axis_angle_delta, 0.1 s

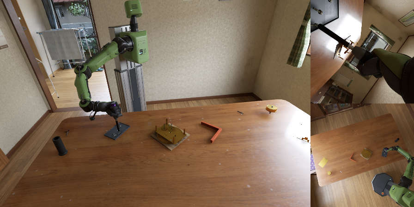R 490 -506 936, 100 -4 -4, 4 100 -4, 0, tips 35 65 102, 20 37 68, 5 36 68, -10 33 62. Base. Camera 1193 -865 1440, -64 58 -51, 70 72 -6

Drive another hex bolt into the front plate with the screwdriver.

position: 0.5 -0.1 0.6; rotation: -0.28 0.66 -0.69 0.6; thumb: -0.1 0.4 -0.2; index: 0.1 0.8 -1.3; middle: 0.0 0.7 -0.9; ring: -0.1 1.0 -0.8
base: 0.0 0.0 0.0
